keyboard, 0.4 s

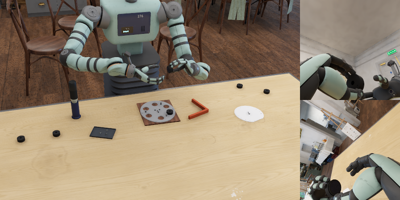R 55 725 1392, 91 -11 39, 39 48 -78, 50, tips 13 8 105, 20 70 105, 6 71 105. L 111 719 1419, -91 13 -40, -8 88 47, 30, tips 12 -17 105, 20 -59 105, 5 -60 105. Base. Camera 1050, 1 53 85, 100 -2 0

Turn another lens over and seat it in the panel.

R> a13 f3 s13 k3 q1 j4 L> a1 f11 w12 i1 l4 x15
